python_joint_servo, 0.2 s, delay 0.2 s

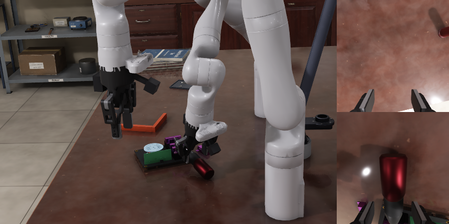R joints 61 58 -23 69 32 80 35, 290 118 825, 13 -40 -91, 83 55 -12, 56. L joints 9 12 26 100 -5 70 33, 431 413 1040, 0 0 -100, 24 97 0, 55. Camera 175 1571 1524, 12 -92 -36, -99 -10 -7
right.servo_j([1.062, 1.006, -0.394, 1.212, 0.556, 1.403, 0.618])
right.gripper.move(0.056)
left.servo_j([0.149, 0.207, 0.457, 1.739, -0.095, 1.215, 0.584])
left.gripper.move(0.055)

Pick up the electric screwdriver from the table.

right.servo_j([1.052, 1.019, -0.387, 1.257, 0.571, 1.348, 0.610])
left.servo_j([0.149, 0.208, 0.457, 1.737, -0.095, 1.217, 0.583])
